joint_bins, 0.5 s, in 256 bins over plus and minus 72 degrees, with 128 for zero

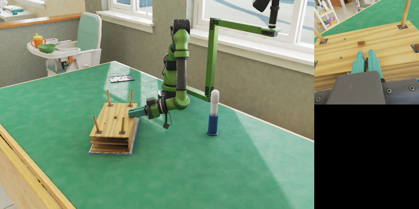R joints -53 40 -2 119 -106 90 132, 375 132 94, 69 -67 -28, -70 -72 0, 11. Camera 1105 1139 717, -59 -68 -42, -76 66 0

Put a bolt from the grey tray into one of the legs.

130 128 131 128 126 130 128 0
